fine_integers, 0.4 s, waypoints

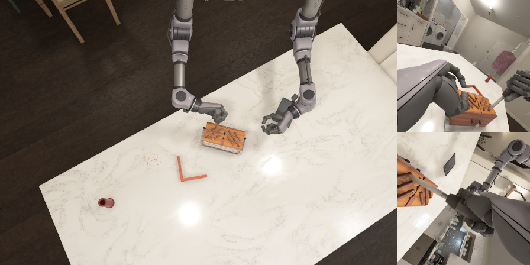R 466 -109 257, 85 48 -24, -50 86 -6, 0, tips 63 97 78, 20 33 77, 5 29 63, -10 28 60, -27 40 71. L 441 70 201, -8 -93 -36, -99 11 -7, 2, tips 16 -34 108, 22 -58 110, 5 -44 74, -11 -40 66, -27 -38 59. Base. Camera 820 -215 1358, -29 0 -96, 2 100 0
46570,-10872,25664,-5182,17448,3158,0,6309,9715,7838,2047,3333,7699,500,2916,6301,-1038,2850,5997,-2736,4022,7142,44097,7005,20142,13492,-15837,10084,167,1561,-3441,10807,2189,-5843,10986,500,-4373,7422,-1130,-4003,6588,-2708,-3778,5923,0,0,0

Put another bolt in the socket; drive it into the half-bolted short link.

46370,-10869,27064,-5555,17370,3468,0,6492,9517,8022,2061,3428,7368,500,3061,5924,-1040,2989,5683,-2758,4032,6997,44131,6996,20041,13491,-15838,10083,129,1569,-3435,10809,2184,-5856,10994,500,-4378,7365,-1136,-4009,6557,-2730,-3753,5904,21,-19,1
